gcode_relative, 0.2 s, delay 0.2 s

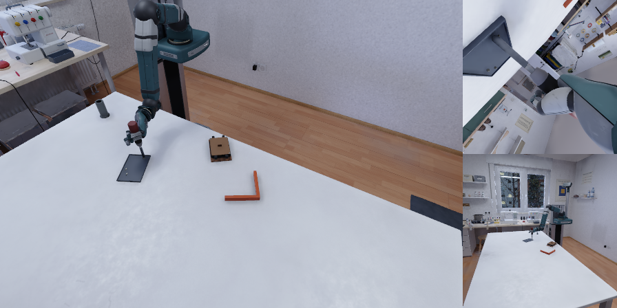R 249 -669 138, -32 -95 -1, 95 -32 6, 0, tips 35 65 102, 20 40 64, 6 40 64. Base. Camera 942 -1101 780, -31 63 -71, 89 46 2

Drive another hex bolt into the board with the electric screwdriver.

G91 G1 X2.9 Y-3.9 Z0.1 A0.4 B-0.1 C0.4 S0.0
